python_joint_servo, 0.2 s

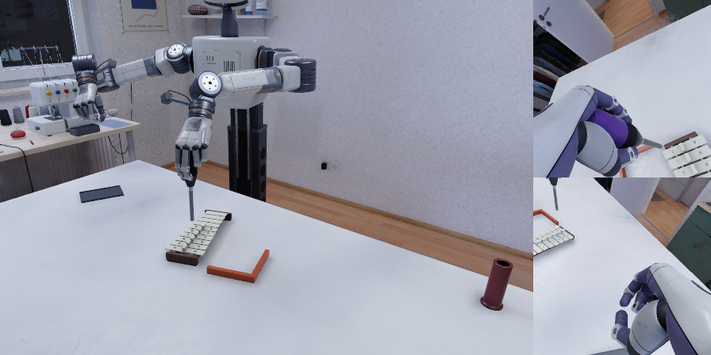R joints 46 66 -36 112 84 -67 22, 521 -261 291, -11 30 -95, 94 34 0, 0, tips 17 37 106, 19 58 108, 6 44 74, -10 40 66, -22 39 59. L joints 90 32 -92 68 61 -64 54, 745 219 263, 0 0 -100, -99 -17 0, 27, tips 15 -23 124, 24 -65 125, 7 -65 125, -10 -44 56, -22 -42 51. Torso joints 730. Base. Camera 1510 714 617, -87 -33 -38, -36 93 1
right.servo_j([0.800, 1.154, -0.620, 1.950, 1.463, -1.172, 0.382])
right.gripper.move(0.000)
right.move_thumb(0.017, 0.037, 0.106)
right.move_index(0.019, 0.058, 0.108)
right.move_middle(0.006, 0.044, 0.074)
right.move_ring(-0.010, 0.040, 0.066)
right.move_little(-0.022, 0.039, 0.059)
left.servo_j([1.570, 0.558, -1.606, 1.193, 1.072, -1.113, 0.936])
left.gripper.move(0.027)
left.move_thumb(0.015, -0.023, 0.124)
left.move_index(0.024, -0.065, 0.125)
left.move_middle(0.007, -0.065, 0.125)
left.move_ring(-0.010, -0.044, 0.056)
left.move_little(-0.022, -0.042, 0.051)
torso.move(0.730)
base.move(0.000, 0.000, 0.000)

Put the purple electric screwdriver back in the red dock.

right.servo_j([0.796, 1.156, -0.621, 1.951, 1.461, -1.167, 0.381])
right.move_index(0.019, 0.057, 0.108)
right.move_middle(0.006, 0.043, 0.074)
right.move_little(-0.021, 0.039, 0.059)
left.servo_j([1.574, 0.586, -1.578, 1.192, 1.152, -1.059, 0.741])
left.gripper.move(0.012)
left.move_thumb(0.018, -0.058, 0.110)
left.move_index(0.022, -0.050, 0.120)
left.move_middle(0.005, -0.052, 0.120)
left.move_little(-0.021, -0.042, 0.051)
torso.move(0.732)
